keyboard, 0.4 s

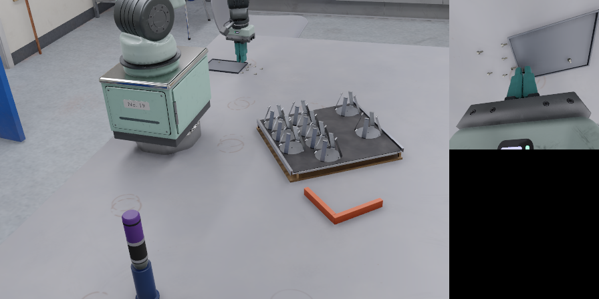R 5 779 1893, 0 100 0, -88 0 47, 6. Camera 812, -4 52 85, 100 7 0

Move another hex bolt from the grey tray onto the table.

> d31 f1 s6 e33 x6
